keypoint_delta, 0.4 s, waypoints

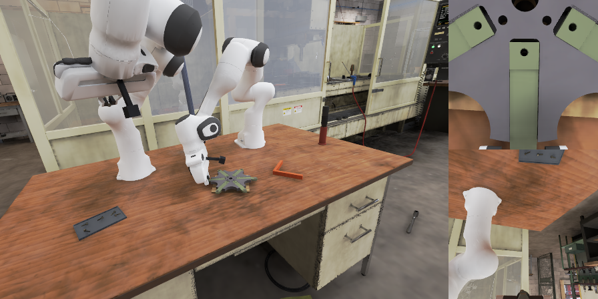R -287 54 530, -53 71 47, -66 1 -75, 8. L -104 443 824, 25 97 0, -1 0 -100, 30. Camera 473, -2 35 94, 100 6 0

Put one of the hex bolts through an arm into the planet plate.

R523516500525537457538537468 L500500500500499500500499500
